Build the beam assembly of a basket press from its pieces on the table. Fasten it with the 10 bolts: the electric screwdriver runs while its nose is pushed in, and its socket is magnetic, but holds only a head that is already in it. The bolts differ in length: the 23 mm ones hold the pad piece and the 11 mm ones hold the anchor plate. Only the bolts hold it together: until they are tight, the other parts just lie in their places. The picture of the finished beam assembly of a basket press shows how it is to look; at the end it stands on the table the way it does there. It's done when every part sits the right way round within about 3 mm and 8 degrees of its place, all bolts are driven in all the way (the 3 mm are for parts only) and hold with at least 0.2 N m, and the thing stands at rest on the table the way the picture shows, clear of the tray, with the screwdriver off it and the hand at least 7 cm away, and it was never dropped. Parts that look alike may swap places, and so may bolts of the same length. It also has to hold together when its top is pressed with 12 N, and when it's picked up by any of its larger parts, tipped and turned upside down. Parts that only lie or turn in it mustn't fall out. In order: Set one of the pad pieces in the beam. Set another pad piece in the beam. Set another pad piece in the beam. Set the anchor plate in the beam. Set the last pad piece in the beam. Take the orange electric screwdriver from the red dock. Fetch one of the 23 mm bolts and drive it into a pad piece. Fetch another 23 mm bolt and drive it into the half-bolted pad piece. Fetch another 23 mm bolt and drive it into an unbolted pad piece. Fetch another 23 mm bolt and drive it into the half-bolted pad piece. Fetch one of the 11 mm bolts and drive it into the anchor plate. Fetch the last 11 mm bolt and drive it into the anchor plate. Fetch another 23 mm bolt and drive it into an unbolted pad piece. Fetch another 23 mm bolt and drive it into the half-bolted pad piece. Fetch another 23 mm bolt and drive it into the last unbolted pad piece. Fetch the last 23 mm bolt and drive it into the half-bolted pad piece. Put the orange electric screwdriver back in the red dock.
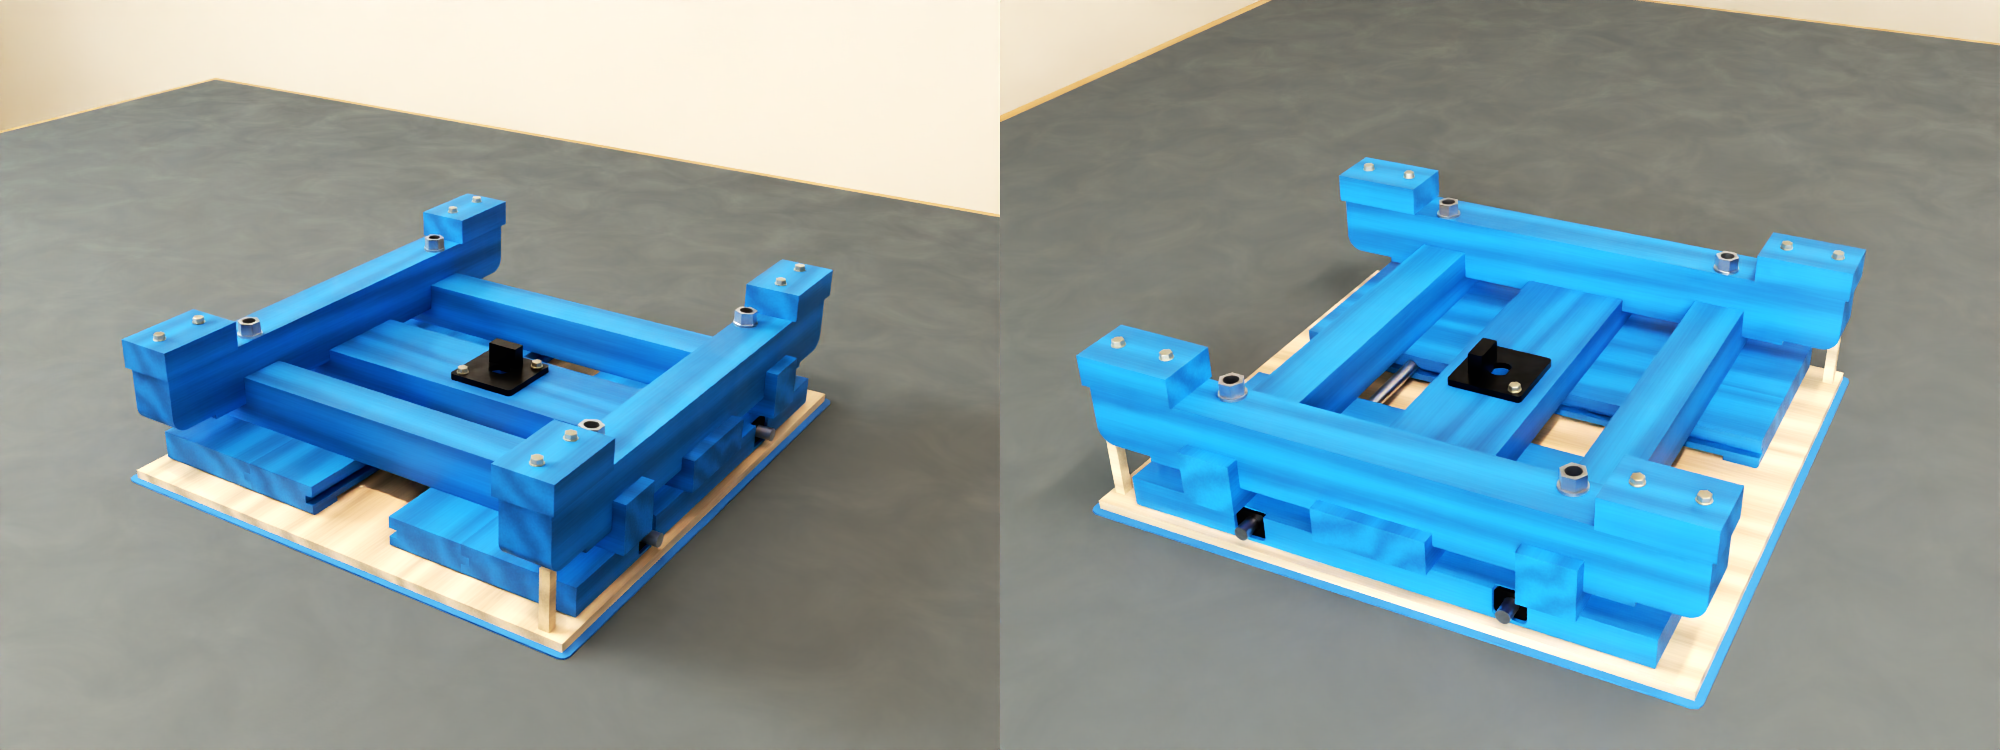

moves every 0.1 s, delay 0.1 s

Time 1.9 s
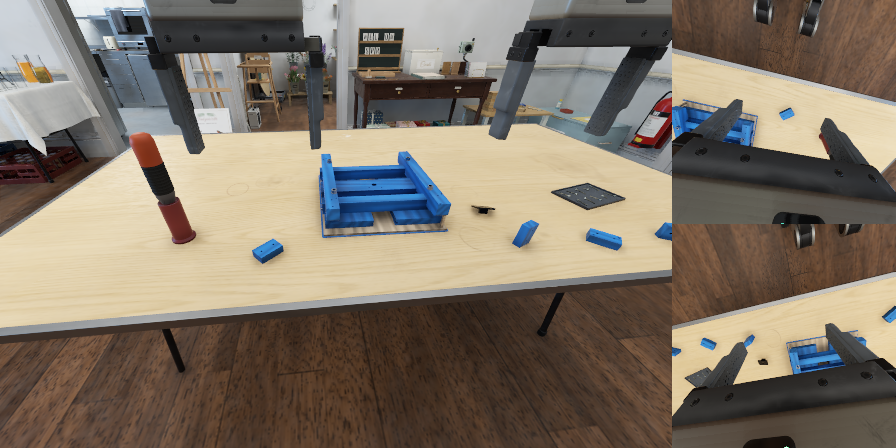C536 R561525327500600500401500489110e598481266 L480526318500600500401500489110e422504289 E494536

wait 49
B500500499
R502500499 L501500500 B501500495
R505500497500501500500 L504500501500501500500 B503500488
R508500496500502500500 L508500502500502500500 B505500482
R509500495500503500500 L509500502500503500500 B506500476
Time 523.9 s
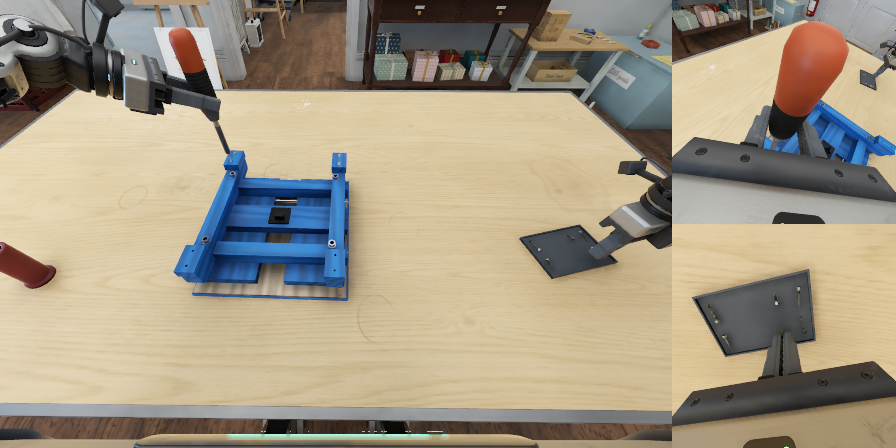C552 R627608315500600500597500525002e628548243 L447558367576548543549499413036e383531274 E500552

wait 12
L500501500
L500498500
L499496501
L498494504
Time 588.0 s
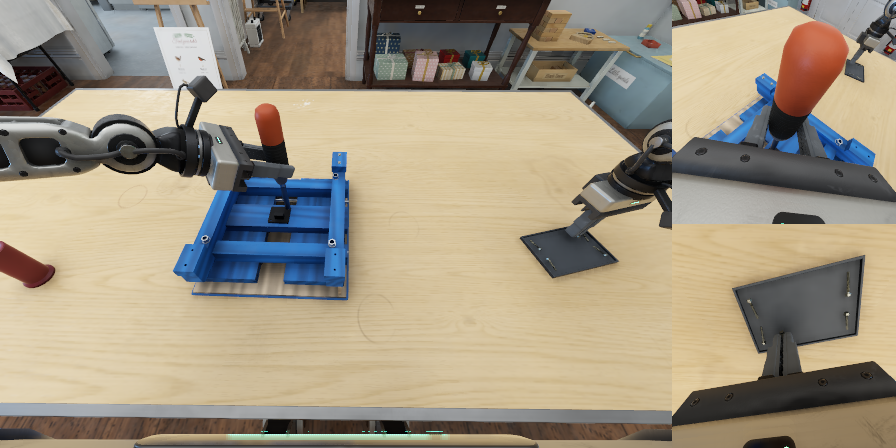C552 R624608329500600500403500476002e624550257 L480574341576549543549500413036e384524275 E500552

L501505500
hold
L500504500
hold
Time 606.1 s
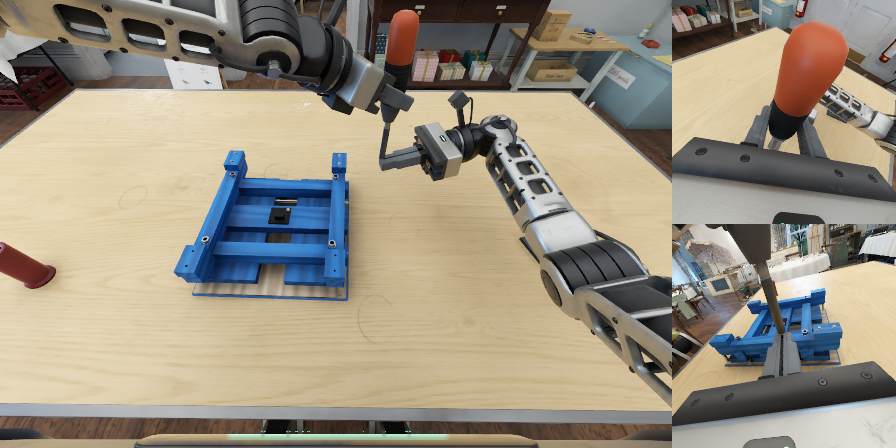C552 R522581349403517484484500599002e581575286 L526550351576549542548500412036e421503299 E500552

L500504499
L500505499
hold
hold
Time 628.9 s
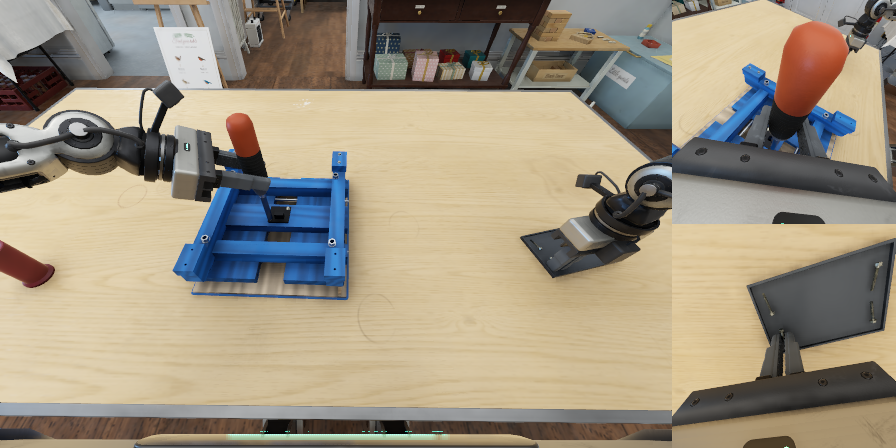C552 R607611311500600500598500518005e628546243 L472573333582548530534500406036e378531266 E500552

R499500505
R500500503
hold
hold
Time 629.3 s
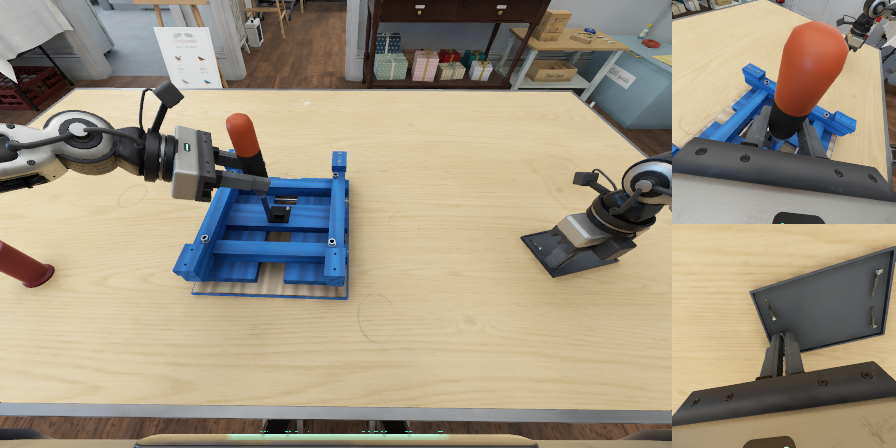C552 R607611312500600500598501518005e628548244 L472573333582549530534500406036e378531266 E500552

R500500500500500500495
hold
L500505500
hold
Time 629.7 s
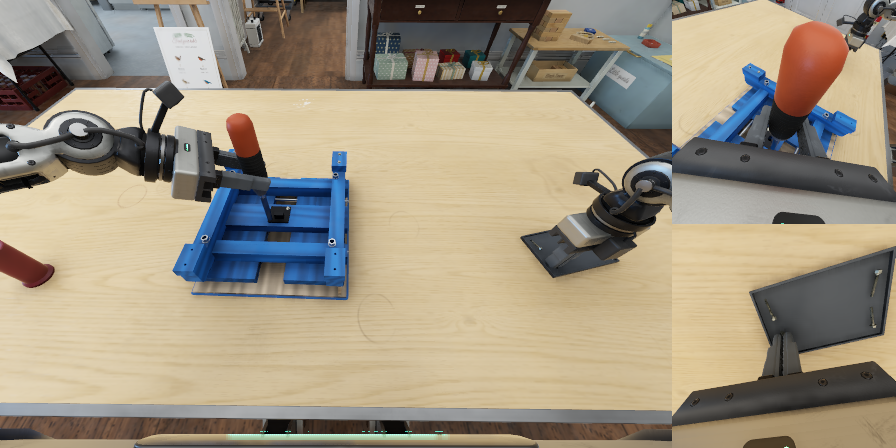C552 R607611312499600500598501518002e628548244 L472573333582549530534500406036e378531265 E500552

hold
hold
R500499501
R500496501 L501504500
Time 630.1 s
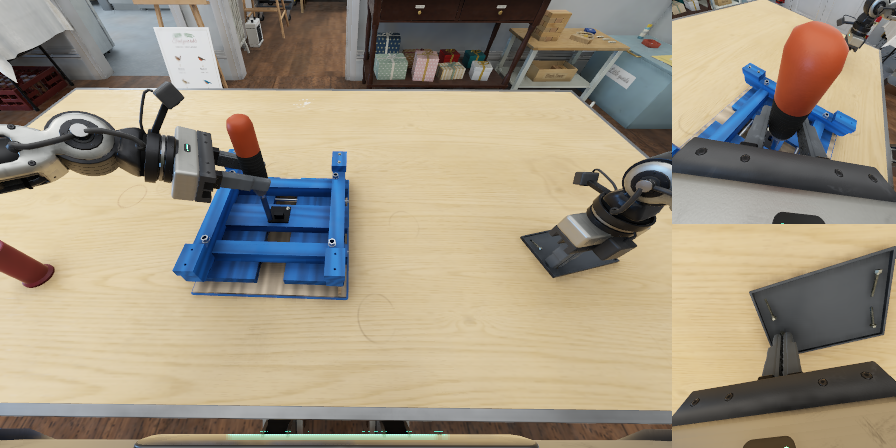C552 R607611312499600500598501518002e628548244 L472573333582549530534500406036e378531265 E500552

R500493500
R501491500
R500491500
hold
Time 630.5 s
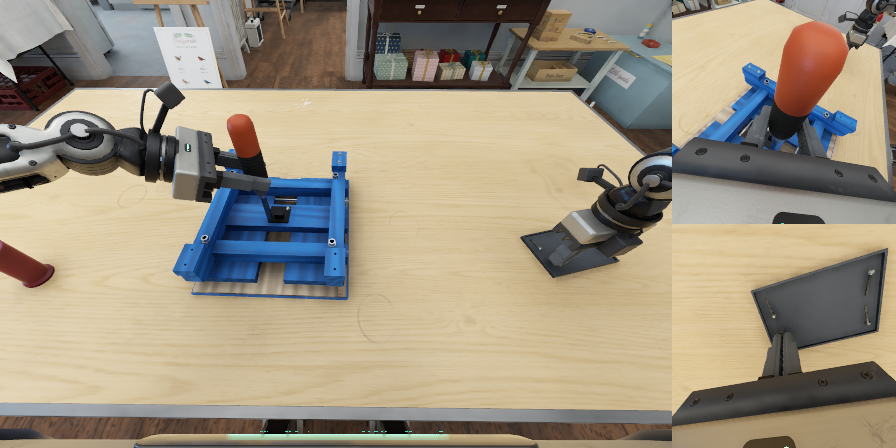C552 R607609312500600500598500518002e628546244 L472574333582549530534500406036e378531266 E500552

R500499500
L500504500
hold
hold
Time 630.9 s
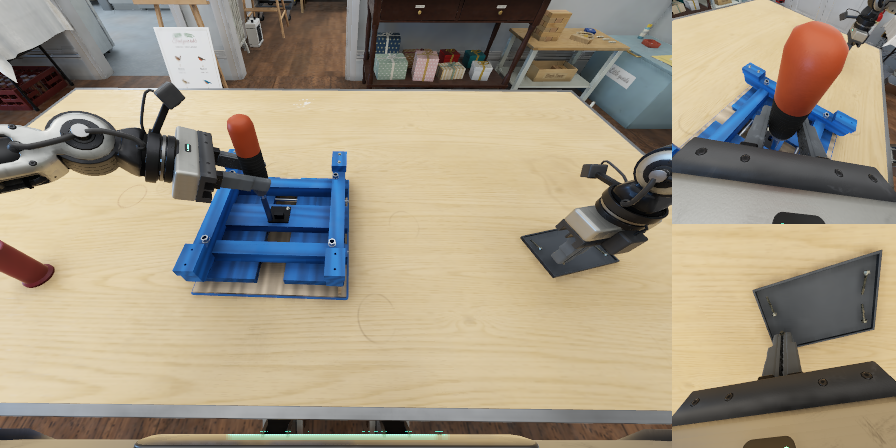C552 R607607312500600500598501518002e628546244 L472574333582549530534500406036e378531266 E500552

L500505500
hold
R500500501 L500504500
hold
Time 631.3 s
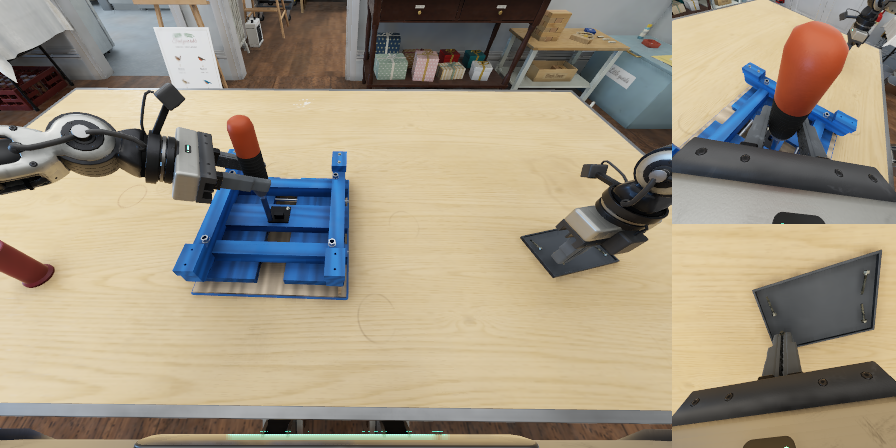C552 R607607312500600500598500518002e628546244 L472574333582549530534500406036e378531266 E500552

hold
hold
hold
L501505500
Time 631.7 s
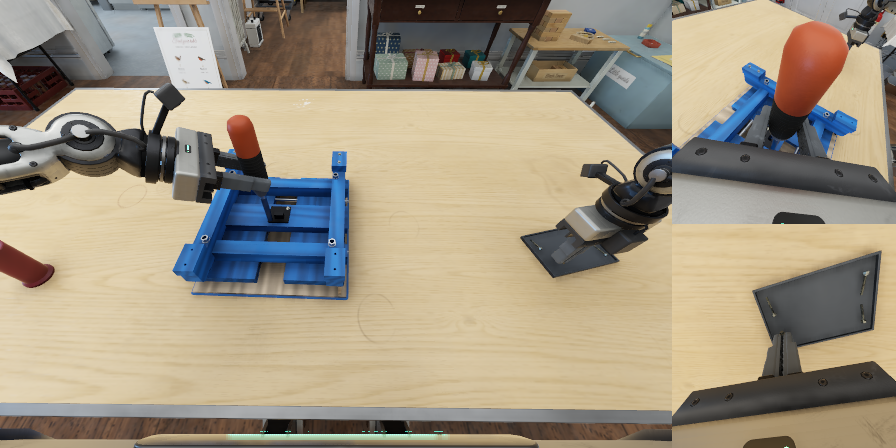C552 R607607312500600500598500518002e628546244 L472574333582549530534500406036e378531266 E500552

hold
hold
hold
hold
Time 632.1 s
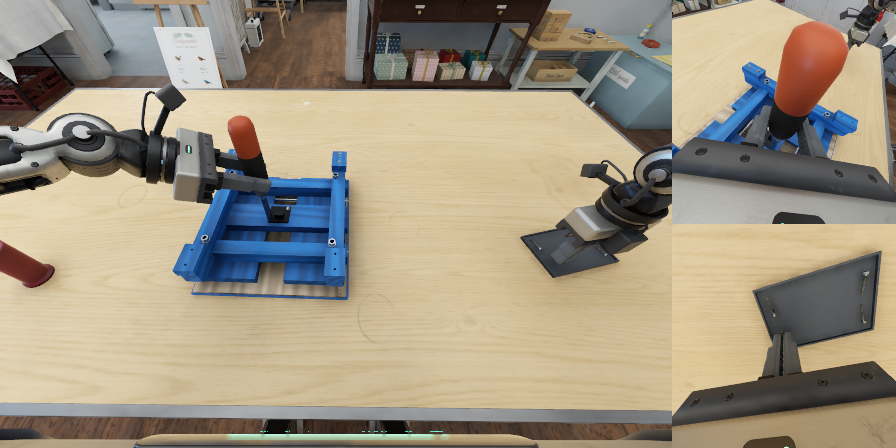C552 R607607312500600500598500518002e628546244 L472574333582549530534500406036e378531266 E500552

hold
hold
hold
hold
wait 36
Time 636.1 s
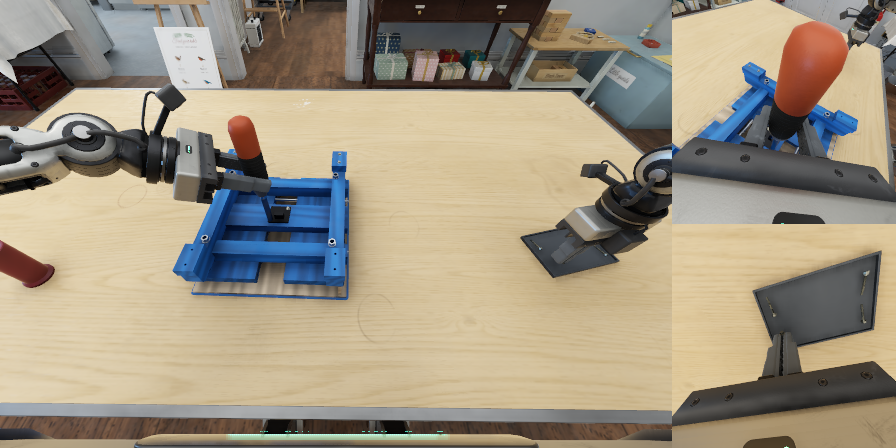C552 R607607312500600500598500518002e628546244 L472574333582549530534500406036e378531266 E500552

hold
hold
hold
hold
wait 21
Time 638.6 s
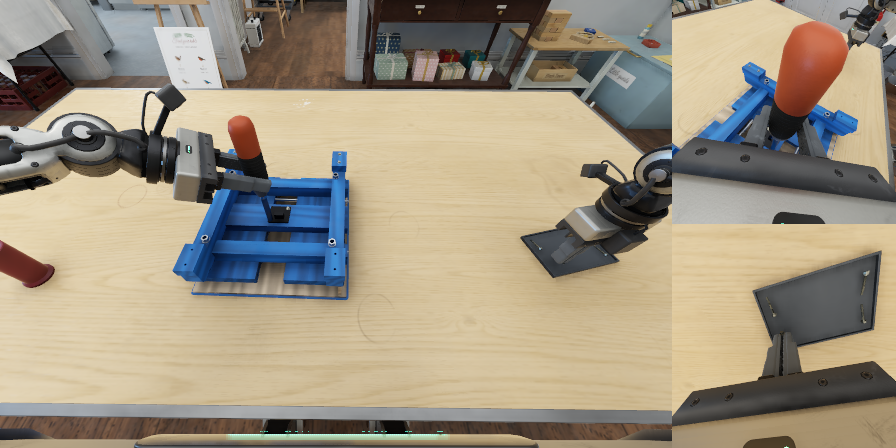C552 R607607312500600500598500518002e628546244 L472574333582549530534500406036e378531266 E500552

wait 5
R499498501 L500501500
R496495502500499502500 L501498500
R491493504500496504500 L501493500
R487491506501494507500 L502485499
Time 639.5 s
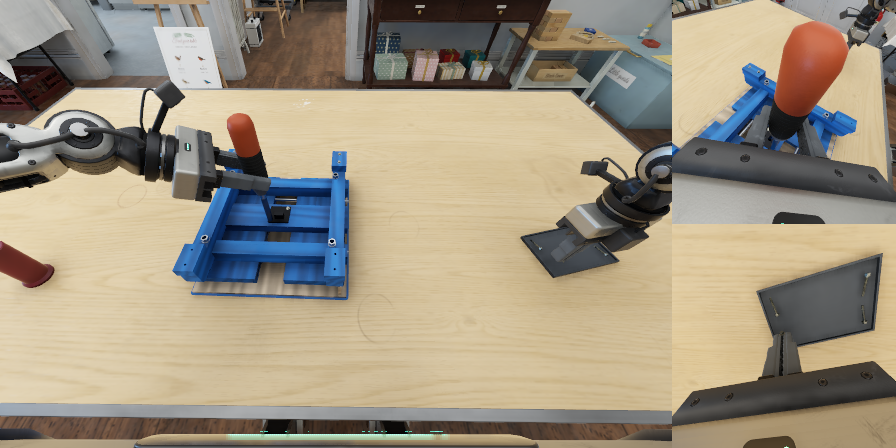C552 R606606313498600500598502520002e628546244 L472573333582549530534500406036e378531266 E500552

R481487509502491510500 L505472497
R476486511502489512500 L508465496500499500500
R471487513502487514500 L511461495
R468488514503486515500 L516458494500499499500
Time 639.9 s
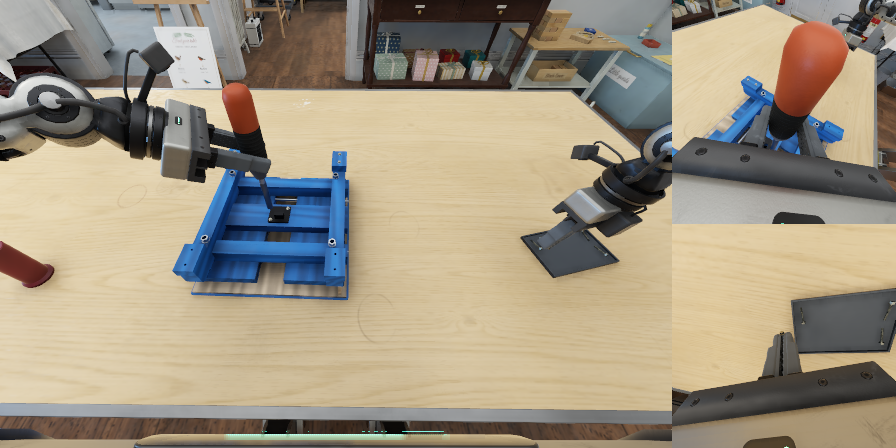C552 R596600317482598501592517534002e627549247 L475561332582549530535500406036e378527265 E500552

R467488514505486516500 L521456493500498499500
R467488514506487516500 L524457494500498500500e508474511
R468488514506487516500 L524459495500498500500
R468489514507487516500e487517514 L524464497500498500500
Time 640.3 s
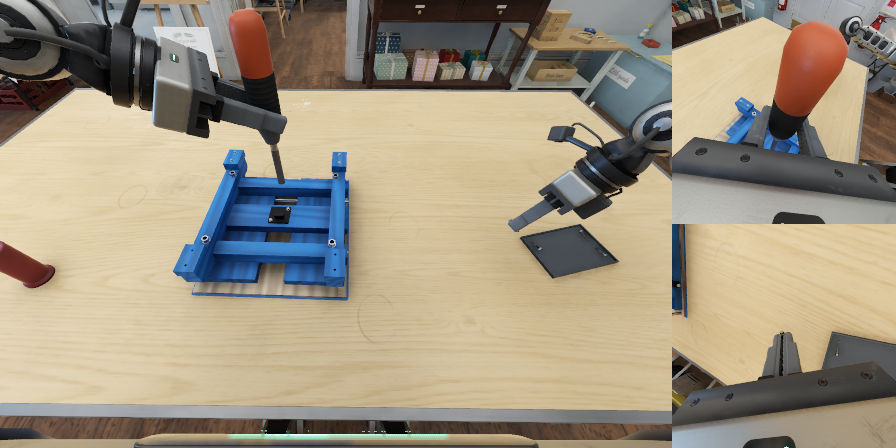C552 R582595323458591501576534555002e623555253 L484542329581549532537499407036e380518268 E500552

R468490513508487516500 L524469500500498499500
R468490513508488516500 L524473503500498499500
R467490514509489516500 L524478505500498500500
R467491514510489516500 L525484508501497500500
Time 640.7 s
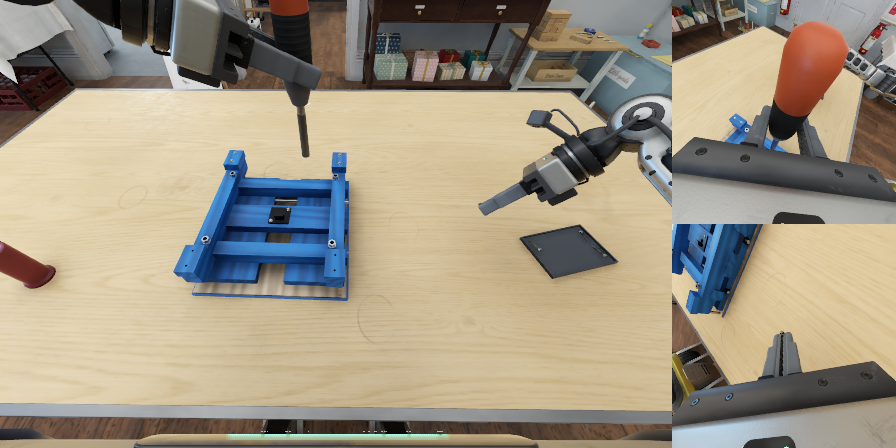C552 R567591330437578501554543572002e617563259 L495530329580549534540499408036e387508275 E500552

R468492513511490516500 L526490510
R469491513511491516500 L526494511500498499500
R469491513512491516500 L525499514500498499500
R469491514513492516500 L524504516500498500500
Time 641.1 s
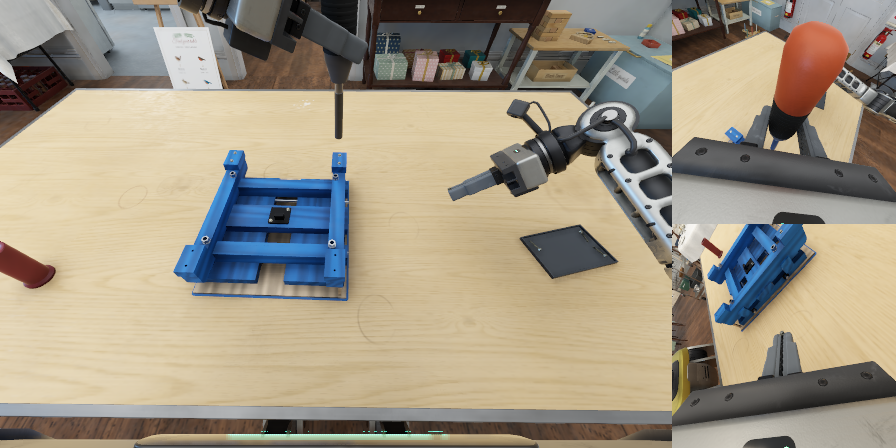C552 R553587336420560501531540586002e610569265 L507526334579549537543499410036e396501283 E500552

R468493514513493516500 L524509518500498500500e527489516
R468493514513494516500 L525513519501497500500
R470493514513495516500 L524518521
R471494513514495516500 L522522522500498499500
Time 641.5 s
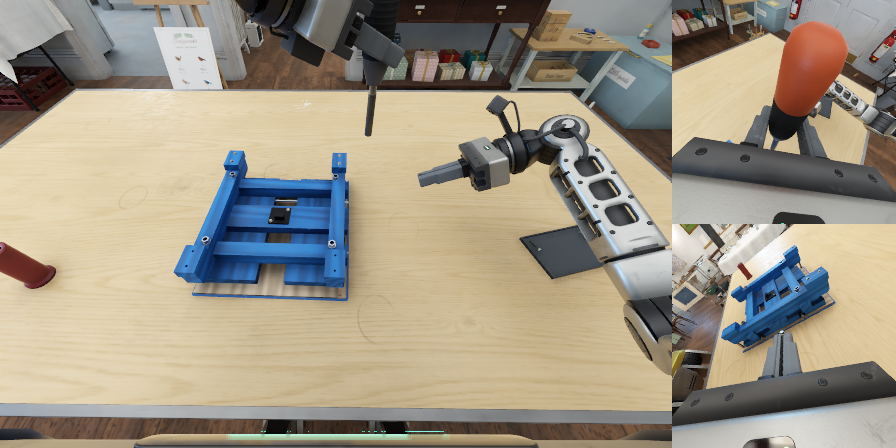C552 R539583342407537501512527596002e600576270 L518532342577549540546500411036e409496290 E500552

R471494512514496515500 L519524521500498499500
R473494511513497514500 L516522516
R478495509511498512500 L511518511500499500500
R483497507509499509500 L506514508
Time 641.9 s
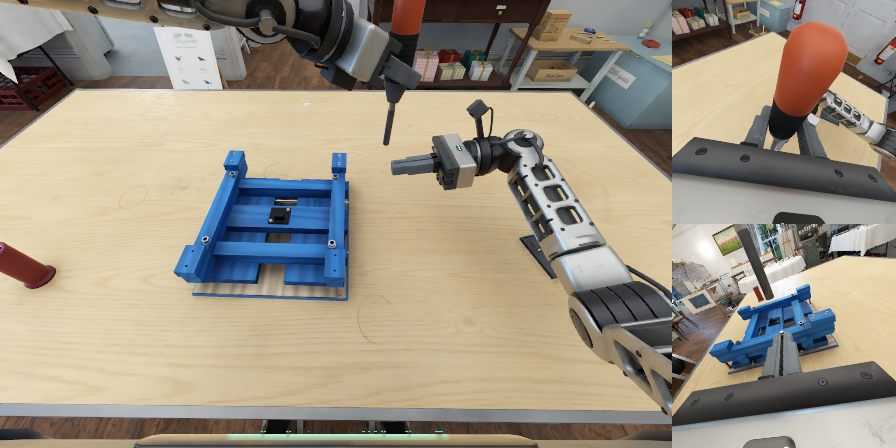C552 R526581347401515501502508600002e589581275 L527542350577549541548499412036e419499297 E500552

R488498505506500506500 L503509503
R493499503503500504500 L501504501
R497500501502500502500
hold
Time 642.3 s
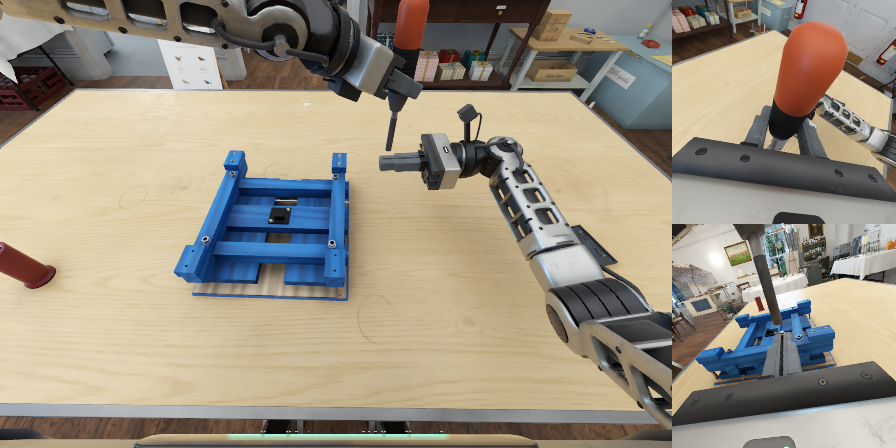C552 R522580349400506501501500600002e583583277 L528545352577549542548499412036e422501299 E500552

hold
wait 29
L498501499
L496503499
L495506500
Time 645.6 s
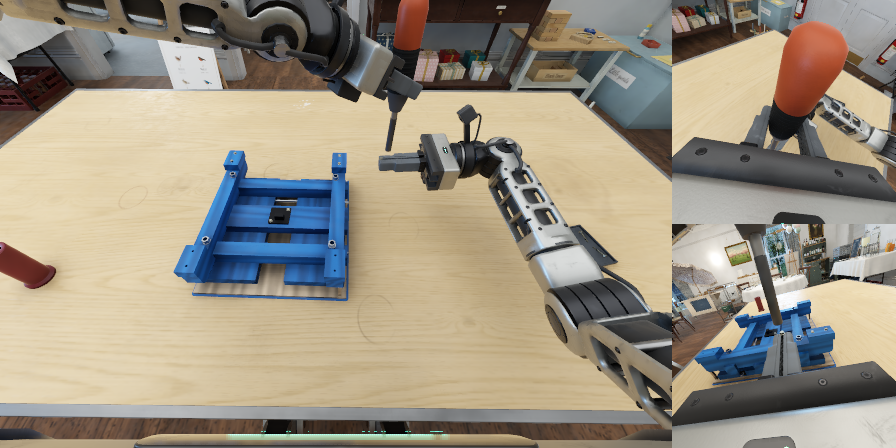C552 R522580349400506501501500600002e583583277 L528546351577549541548499412036e422501299 E500552

L495507500
L496506500
R500499500 L498504500
L499502500
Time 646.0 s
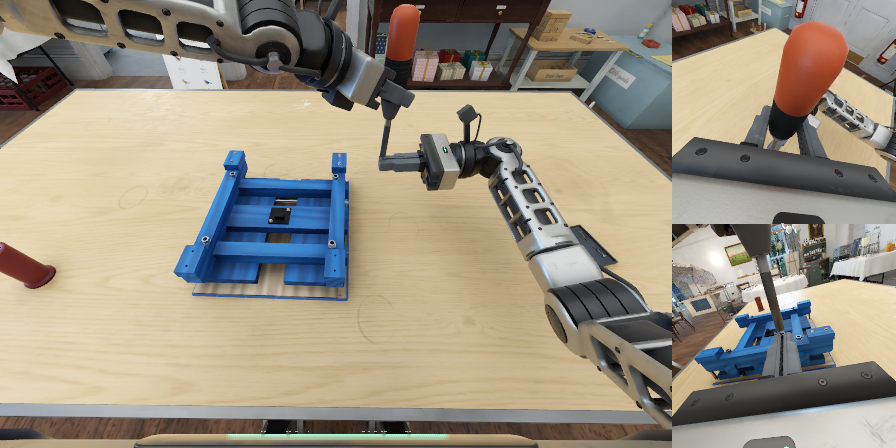C552 R522580349400506501501500600002e583583277 L526549352577549542548499412036e421503299 E500552

hold
L499500500
hold
L499500499
L500500498
